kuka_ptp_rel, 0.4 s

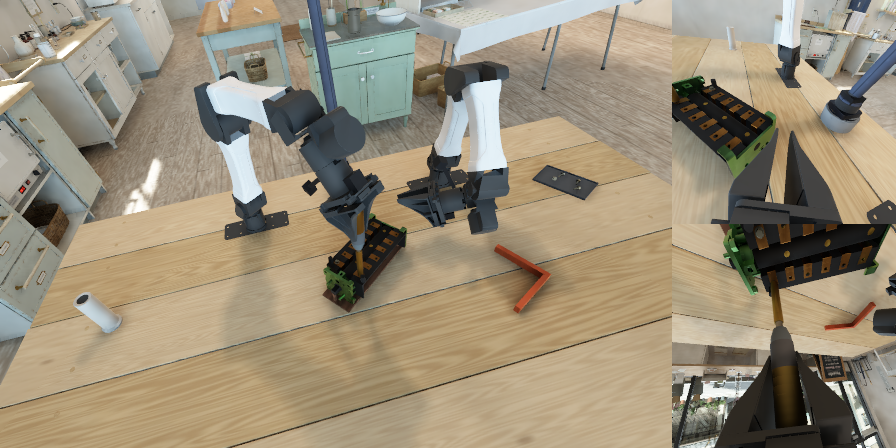R joints 36 8 78 56 89 -1, 392 -56 218, 48 37 -80, -60 80 0, 30. L joints 8 14 129 71 23 52, 230 103 127, -34 -88 -32, -93 38 -4, 16. Camera 820 -148 682, -70 9 -70, 23 97 -11

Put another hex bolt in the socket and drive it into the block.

R: PTP_REL {A1 0.07, A2 -0.04, A3 0.65, A4 -0.51, A5 0.12, A6 0.00}
R: GRIP(24.9)
